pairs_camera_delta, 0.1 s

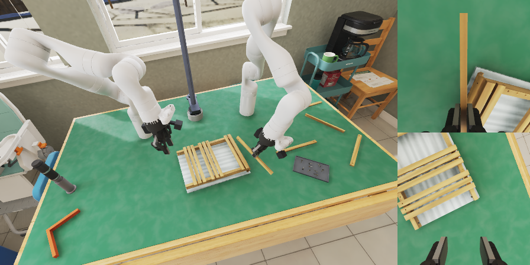R -124 51 720, 25 74 63, -17 67 -72, 39. L 265 94 831, -17 63 76, -80 36 -48, 6. Camera 795, -10 -69 -72

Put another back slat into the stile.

R: position x=+24 y=-1 z=-3 rotation rx=-6.0 ry=-10.1 rz=-11.7 grip=+3 | L: position x=-25 y=-7 z=-5 rotation rx=+5.2 ry=-15.1 rz=-7.8 grip=-6
